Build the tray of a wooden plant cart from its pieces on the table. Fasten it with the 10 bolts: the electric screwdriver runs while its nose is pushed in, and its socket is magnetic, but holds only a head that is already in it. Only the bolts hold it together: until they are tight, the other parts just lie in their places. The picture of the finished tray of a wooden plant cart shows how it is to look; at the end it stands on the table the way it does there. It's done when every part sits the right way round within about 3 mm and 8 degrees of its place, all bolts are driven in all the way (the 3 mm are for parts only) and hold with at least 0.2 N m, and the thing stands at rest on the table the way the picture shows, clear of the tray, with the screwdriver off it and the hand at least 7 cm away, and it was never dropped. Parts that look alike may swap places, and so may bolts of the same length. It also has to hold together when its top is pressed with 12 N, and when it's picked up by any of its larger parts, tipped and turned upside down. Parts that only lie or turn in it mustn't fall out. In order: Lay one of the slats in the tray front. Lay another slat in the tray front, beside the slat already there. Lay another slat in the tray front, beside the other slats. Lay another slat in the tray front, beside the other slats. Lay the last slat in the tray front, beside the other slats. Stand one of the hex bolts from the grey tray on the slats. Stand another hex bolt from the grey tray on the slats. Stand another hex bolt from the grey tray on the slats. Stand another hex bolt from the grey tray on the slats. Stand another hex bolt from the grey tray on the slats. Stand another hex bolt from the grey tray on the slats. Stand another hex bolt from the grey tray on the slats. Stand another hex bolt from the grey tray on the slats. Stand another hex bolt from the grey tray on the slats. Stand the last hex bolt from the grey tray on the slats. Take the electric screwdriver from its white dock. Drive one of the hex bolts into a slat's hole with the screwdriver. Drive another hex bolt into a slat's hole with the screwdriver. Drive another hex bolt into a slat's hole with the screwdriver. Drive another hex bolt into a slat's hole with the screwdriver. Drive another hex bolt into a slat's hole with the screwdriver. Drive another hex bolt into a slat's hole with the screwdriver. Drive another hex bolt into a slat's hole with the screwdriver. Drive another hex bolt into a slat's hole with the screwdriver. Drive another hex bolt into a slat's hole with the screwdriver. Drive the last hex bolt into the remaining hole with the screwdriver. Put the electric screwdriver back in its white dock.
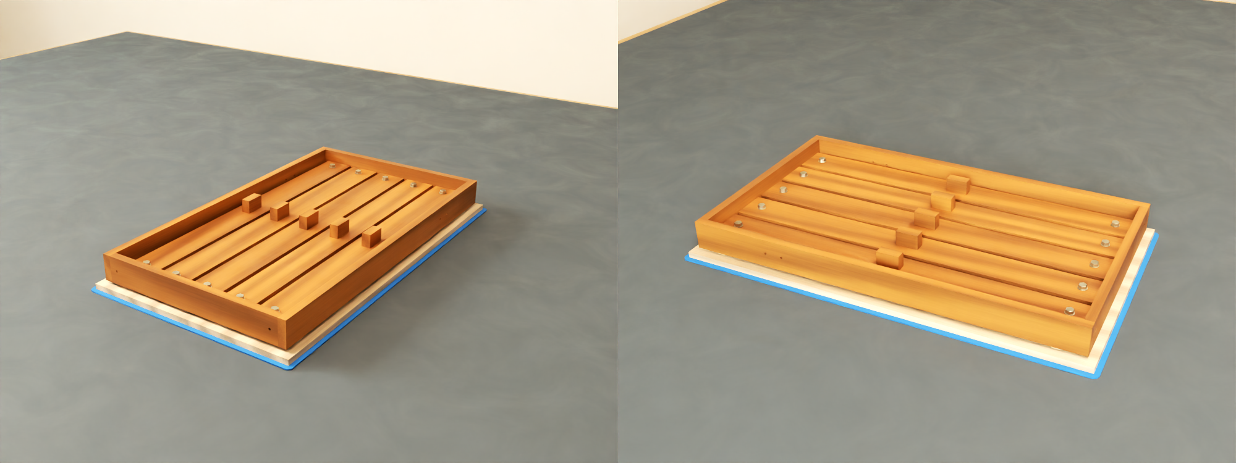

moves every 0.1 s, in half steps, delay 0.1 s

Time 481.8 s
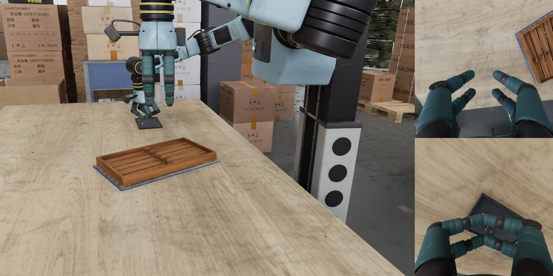C519 R442597583510599514423499563000t519495609i519505609m481505609r481495608e501523610 L478537410500600500490500599029t519522630i519477631m481477631r481523631e543502376

R520478398
R523484390500506500500t500509492
R523490384500506500500
R525494377500508500500
R524498373500508500500
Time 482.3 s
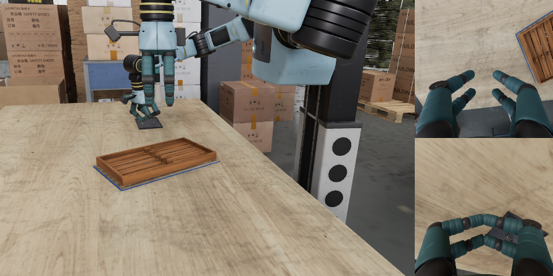C519 R445594562511598514425499566000t519495609i519504609m481505609r481495608e496525605 L478537410500600500490500599029t519522630i519477631m481477631r481523631e543502376

R524500370499508498500
R524500367497508500500
R524500367498508501500
R526500368498508501500
R526498371500508500500
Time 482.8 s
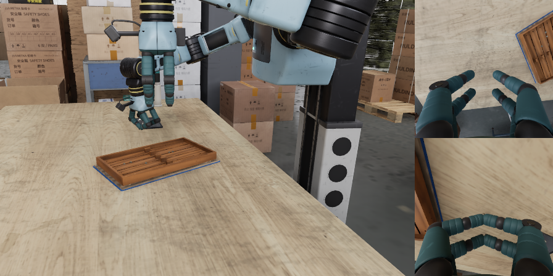C519 R449594536512598513428499570000t519495609i519504609m481505609r481495608e489529591 L478537410500600500490500599029t519522630i519477631m481477631r481523631e543502376

R523496374500508500500
R523494374500508500500
R521494372498508501500
R521494372498508501500
R523496374498508501500
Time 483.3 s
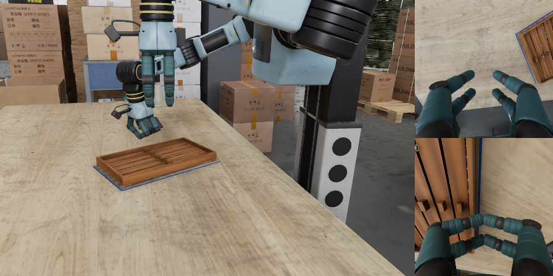C519 R453593511513598513432499574000t519495609i519504609m481505609r481495608e483532573 L478537410500600500490500599029t519522630i519477631m481477631r481523631e543502376

R525496377498508501500
R523500384
R523502392498506501500
R519506409
R515510426498504501500
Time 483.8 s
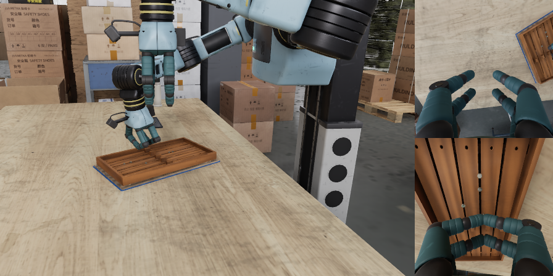C519 R456594488513598512436499577000t519495609i519504609m481505609r481495608e482531551 L478537410500600500490500599029t519522630i519477631m481477631r481523631e543502376

R510512451
R508510472498502501500
R505508488
hold
R503502500498500501500
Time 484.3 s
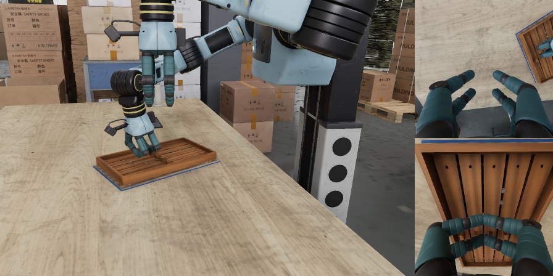C519 R458596479513598512437499578000t519495609i519504609m481505609r481495608e485531540 L478537410500600500490500599029t519522630i519477631m481477631r481523631e543502376

R501500502
hold
hold
hold
hold
hold
Rt500509493
hold
hold
hold
Ri500487487
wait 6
R501504502
R501512502
R503518500
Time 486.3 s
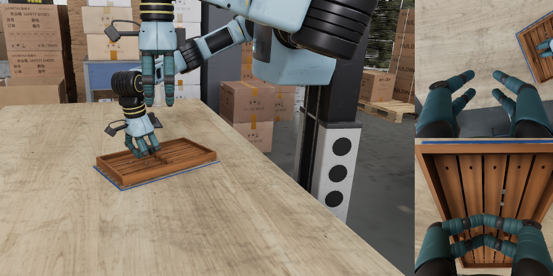C519 R458596479513598511437499578000t519495609i519504609m481505609r481495608e485531540 L478537410500600500490500599029t519522630i519477631m481477631r481523631e543502376

R503520500
R503518500
R504514502
R504510502
hold
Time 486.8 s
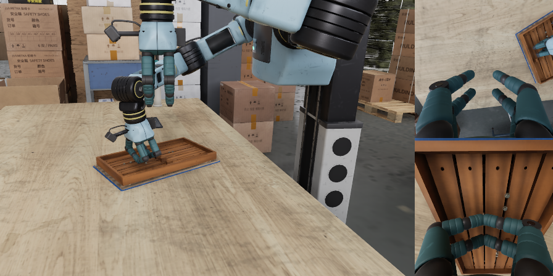C519 R458600478513598511437499578000t519495609i519504609m481505609r481495608e486532539 L478537410500600500490500599029t519522630i519477631m481477631r481523631e543502376

hold
hold
R503500503
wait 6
R500500503
hold
hold
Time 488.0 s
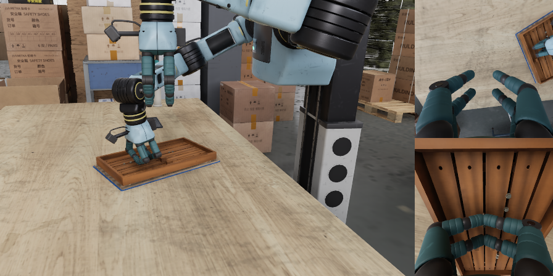C519 R458601479513598511437499578000t519495609i519504609m481505609r481495608e486532539 L478537410500600500490500599029t519522630i519477631m481477631r481523631e543502376

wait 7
Rt500506495i500490491m500490492r500510492
Rt500502499i500497498m500497498r500503498
Rt500499500i500501500m500501500r500499500
Rt500496500i500504500m500503500r500497500
Rt500494500i500506500m500505499r500495499
Rt500494500i500507500m500505499r500495499
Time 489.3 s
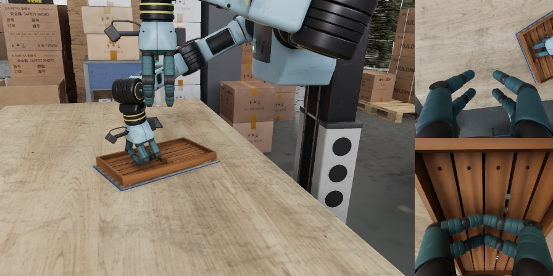C519 R458601479513598511437499578000t519494609i519506609m481507610r481493609e486532539 L478537410500600500490500599029t519522630i519477631m481477631r481523631e543502376

Rm500504500r500496500
hold
hold
hold
hold
Rr500499500
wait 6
R503494503
R503488503
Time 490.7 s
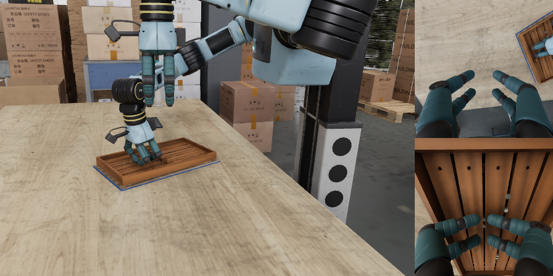C519 R458601479513598511437499578009t519488609i519513609m481512609r481487609e486532539 L478537410500600500490500599029t519522630i519477631m481477631r481523631e543502376

R504476505
R505468506
R508462506
R508464509
hold
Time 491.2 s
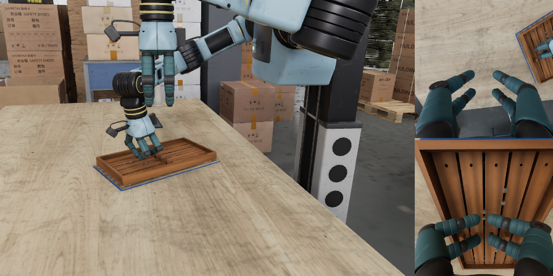C519 R458596479513599511437499578009t519488609i519513609m481512609r481487609e485531541 L478537410500600500490500599029t519522630i519477631m481477631r481523631e543502376

hold
R503494503
hold
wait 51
R501498507
R499498520
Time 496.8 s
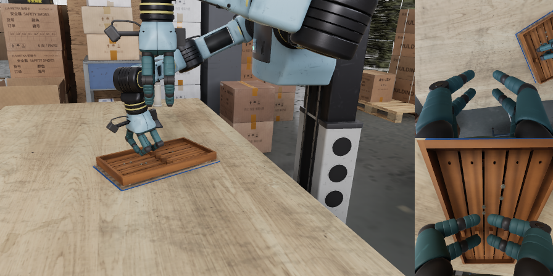C519 R459594479513598511437499578009t519488609i519513609m481512609r481487609e484530542 L478537410500600500490500599029t519522630i519477631m481477631r481523631e543502376

R494496542500502500500t500501499i500498499m500498499r500502499e495512539
R488494569500504500500t500504497i500493496m500493496r500507496
R481494597498514501500t500507495i500488492m500488492r500511492
R472494617500526503500t500509494i500487490m500487490r500513490
R471498631500544506500t500506497i500491494m500491494r500509494
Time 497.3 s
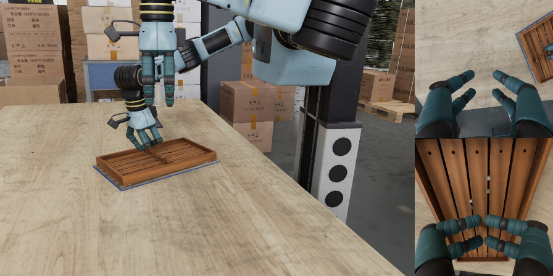C519 R457593488513599511439499579000t519491606i519507606m481506606r481493606e483532551 L478537410500600500490500599029t519522630i519477631m481477631r481523631e543502376

R474502640501564507500t500497504i500506505m500505504r500496504
R475504644499578508500r500496505
R475504644499588508500i500505504
R472504644498592507500
R469506644500594506500
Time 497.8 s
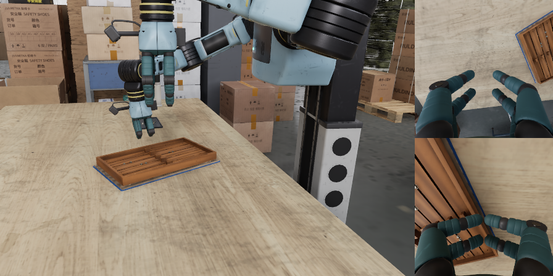C519 R452593514511599505476498597003t519491609i519509608m481509608r481491609e485534577 L478537410500600500490500599029t519522630i519477631m481477631r481523631e543502376

R468508645498594504500
R469508644497594503500
R471506645496594501500
R471506645496594501500
R471506645496594498500
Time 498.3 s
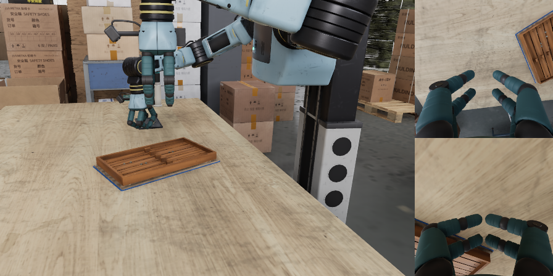C519 R446595541508600496538500592004t519490609i519510609m481510609r481491609e495533598 L478537410500600500490500599029t519522630i519477631m481477631r481523631e543502376

R471508645495594497500
R471508643495594497500
R474508643495592494500
R476510630495584494500
R478514612495572494500
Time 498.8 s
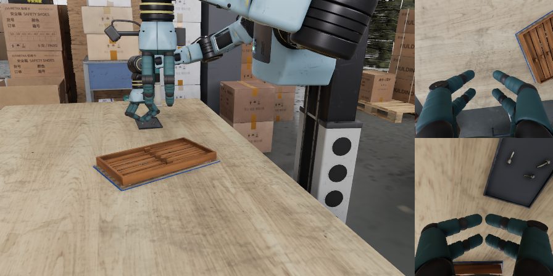C519 R440597569505599488586502551004t519490609i519510609m481510609r481491609e505529610 L478537410500600500490500599029t519522630i519477631m481477631r481523631e543502376

R485516583496554495500
R491514553497534497500
R495510528499518498500
hold
hold
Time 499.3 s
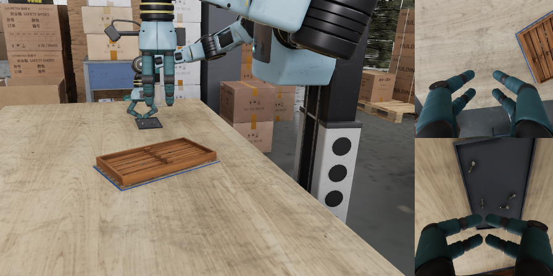C519 R437599585504598483598500518004t519490609i519510609m481510609r481491609e508528613 L478537410500600500490500599029t519522630i519477631m481477631r481523631e543502376

hold
hold
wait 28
R501502502
R498506504
R498508507
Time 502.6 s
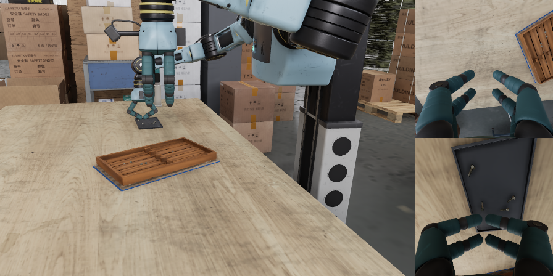C519 R436600585503599483599499517004t519490609i519510609m481510609r481491609e508528613 L478537410500600500490500599029t519522630i519477631m481477631r481523631e543502376

R497510508
R497510508501500502500
R498512504
R500512503
R500512503
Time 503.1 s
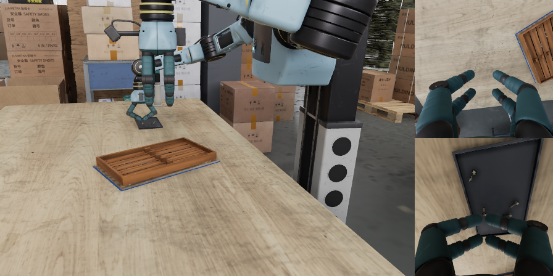C519 R436602586503599483599500517004t519490609i519510609m481510609r481491609e507529612 L478537410500600500490500599029t519522630i519477631m481477631r481523631e543502376

R501510502
R500510500
R502508499
R502506499
R503506500
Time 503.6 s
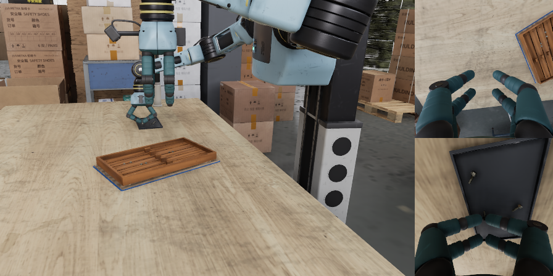C519 R435604586503599484599500517004t519490609i519510609m481510609r481491609e507530612 L478537410500600500490500599029t519522630i519477631m481477631r481523631e543502376

hold
R501506502
hold
R501504502
R501504502
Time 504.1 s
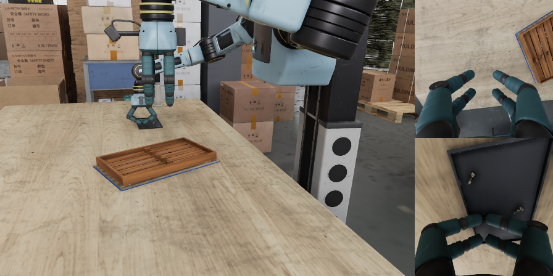C519 R435606587503599484599500517004t519490609i519510609m481510609r481491609e507530611 L478537410500600500490500599029t519522630i519477631m481477631r481523631e543502376

R502504499
hold
R503498500
hold
Rt500499501
Ri500501501
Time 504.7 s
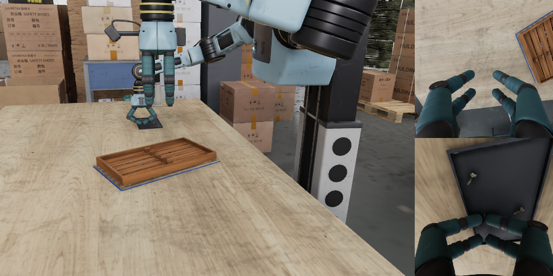C519 R435606587503599484599500517003t519490609i519510609m481510609r481491609e507530611 L478537410500600500490500599029t519522630i519477631m481477631r481523631e543502376

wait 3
R500500500
Rt500505500i500495500m500495500r500505500
R502500499
Rt500505500i500495500m500495500
R504500499t500503498i500495497m500495497r500505496
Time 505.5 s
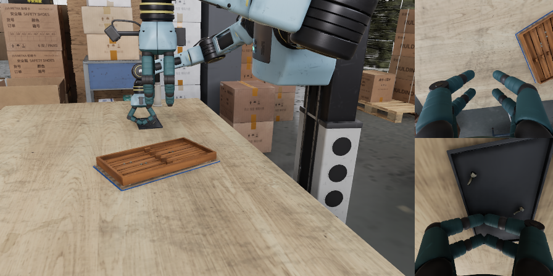C519 R435606587503599484599500517000t519494609i519507609m481507609r481493610e507530611 L478537410500600500490500599029t519522630i519477631m481477631r481523631e543502376

Rt500507495i500489492m500489492r500511491
Rt500504497i500493495m500492494r500509493
Rt500505497i500493495m500492494r500509494
R503498500t500505496i500492494m500491493r500509493
R503494500r500510493
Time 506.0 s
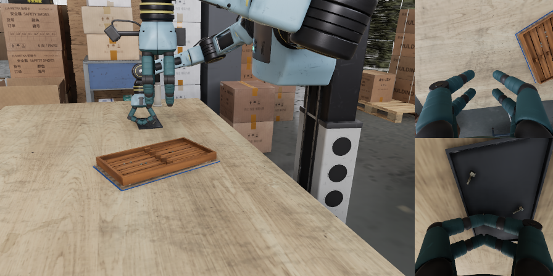C519 R436606586503599484599500517000t519495608i519505609m481505609r481495609e507530611 L478537410500600500490500599029t519522630i519477631m481477631r481523631e543502376

R502490499t500506496i500491493r500511492
R502484499t500506495m500490492r500511491
R502480496i500490492m500489491
R503476495t500507494i500489491r500512490
R503472495m500488490
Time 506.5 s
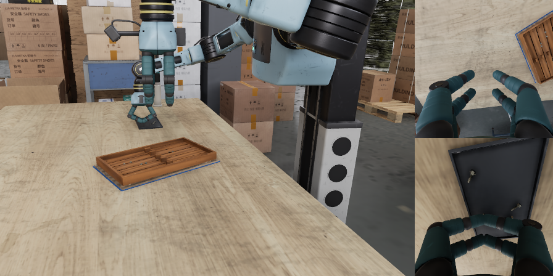C519 R436603586503599484599500517000t519495609i519505608m481505609r481495609e507530612 L478537410500600500490500599029t519522630i519477631m481477631r481523631e543502376

R503476497i500489490r500513489
R503482497i500488490m500487489
Rt500508493i500488489r500514488
Ri500487489m500486488
Ri500487488r500514487
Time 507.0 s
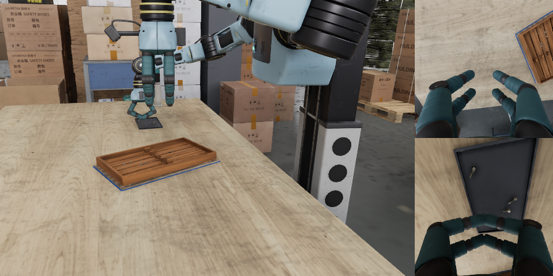C519 R436600585503599484599500517000t519495608i519505608m481505609r481495609e508528613 L478537410500600500490500599029t519522630i519477631m481477631r481523631e543502376

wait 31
Rt500509492
R502498499
R506494495
R511488485
R520480472500494500500
R531474457501486502500
R542472439503474503500
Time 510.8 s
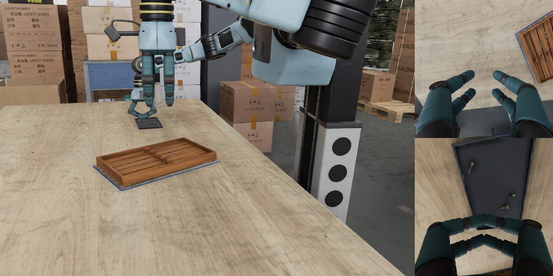C519 R437599584503599484598500517000t519495608i519505608m481505609r481495609e508528614 L478537410500600500490500599029t519522630i519477631m481477631r481523631e543502376

R552472423503460503500
R560478408504442505500
R566484400504430505500
R568492395505422503500
R569498394505418503500
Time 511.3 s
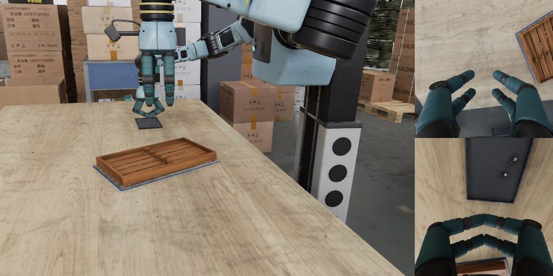C519 R447594569504599488590502544000t519495608i519505608m481505609r481495609e510527615 L478537410500600500490500599029t519522630i519477631m481477631r481523631e543502376

R574500393504416502500
R575500392504414502500
R578498389504412499500i500487489
R578496389504410499500
R580496388503410497500
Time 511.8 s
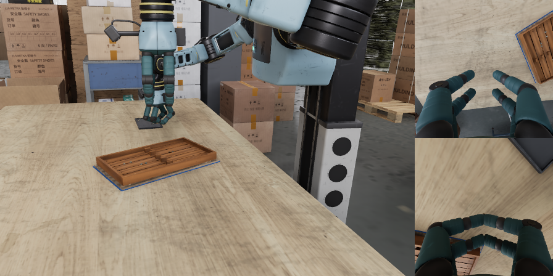C519 R460594548508600495552500586000t519496608i519505608m481505609r481495609e505531610 L478537410500600500490500599029t519522630i519477631m481477631r481523631e543502376

R580498388502412496500
R575496392503414495500
R572496394502416493500
R574496396501416492500
R574498396501416492500t500507494i500489491m500488490r500513489
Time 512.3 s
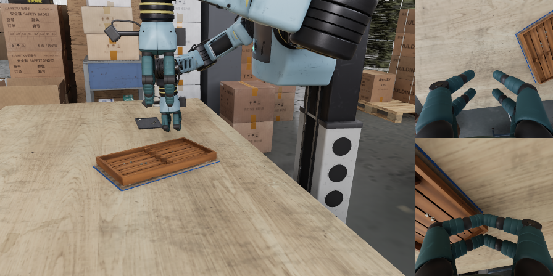C519 R475594526511599503495497600000t519496608i519504608m481505609r481495609e496537596 L478537410500600500490500599029t519522630i519477631m481477631r481523631e543502376

R570502401499422490500t500505496i500492494m500491493r500510492
R561506412501430492500t500504497i500495496m500493495r500507495
R549510431499446493500t500502499i500498498m500496497r500504497
R534510451499460496500
R522510470497476497500i500497498r500505496
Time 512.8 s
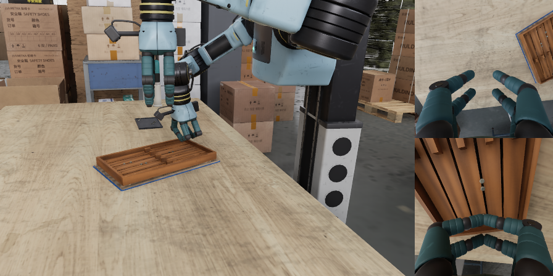C519 R487594508513599511447498585000t519495609i519505608m481506609r481495609e489540578 L478537410500600500490500599029t519522630i519477631m481477631r481523631e543502376

R514510485t500502498i500496497m500495496r500506496
R506508495499494498500t500503498i500495497m500494496r500507495
Rt500503497m500493495
R501500502i500494496r500508494
Rt500504496m500492494
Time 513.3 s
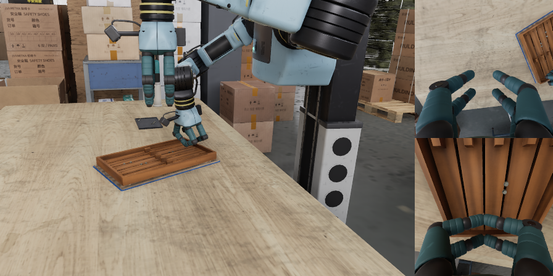C519 R490596504514598511438500578000t519495609i519505608m481506609r481495609e489541574 L478537410500600500490500599029t519522630i519477631m481477631r481523631e543502376

Ri500493495r500509493
Rt500505496m500491493
Ri500492494r500510492
Rm500490492
hold
Rt500504497i500495496m500493495r500507494
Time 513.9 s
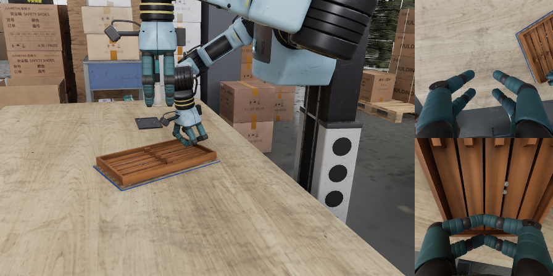C519 R490596504514598511437500578000t519495608i519504608m481506609r481495609e489541574 L478537410500600500490500599029t519522630i519477631m481477631r481523631e543502376

Rt500502499i500498499m500496498r500504497
hold
Rm500496497
hold
Ri500498498
Ri500497497m500495496r500506496
Rt500502498i500496497m500494496
Rt500503498r500507495
Ri500495496m500493495
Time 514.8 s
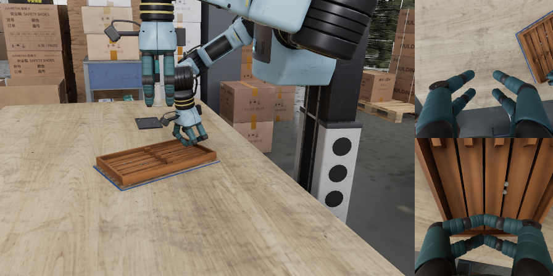C519 R490596504514598511437500578000t519496608i519504608m481506609r481494610e489541574 L478537410500600500490500599029t519522630i519477631m481477631r481523631e543502376

R501502502i500494496r500508495
R503510503t500504497i500494495m500492494r500508494
R503516503498500501500i500493495m500491494r500509494
R503520503t500505496i500492494m500491493r500509492
R503520503i500492493m500490492r500510492
